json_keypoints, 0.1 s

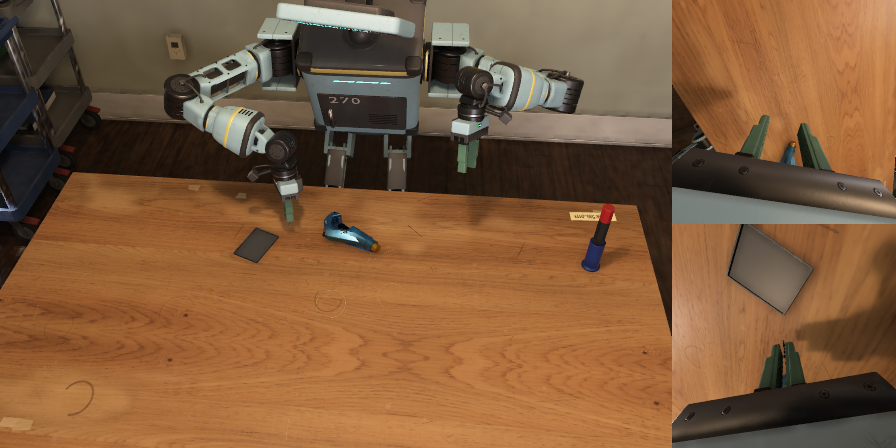R 476 -168 824, 25 7 -96, -88 -39 -26, 6. L 467 300 1032, 35 1 -94, 81 -50 30, 40. Base. Camera 1875 181 2157, -72 -11 -69, -12 99 -3
{"right": {"points": [445.2, -176.2, 939.7, 487.3, -162.5, 827.3, 464.1, -172.7, 820.5]}, "left": {"points": [425.0, 299.5, 1144.6, 491.6, 285.4, 1041.3, 442.5, 315.6, 1023.2]}, "base": [0.0, 0.0, 0.000]}

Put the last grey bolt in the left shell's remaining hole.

{"right": {"points": [441.6, -169.3, 943.3, 465.7, -128.4, 832.7, 446.7, -133.4, 828.5]}, "left": {"points": [425.1, 299.3, 1145.0, 491.7, 285.3, 1041.6, 442.6, 315.5, 1023.5]}}
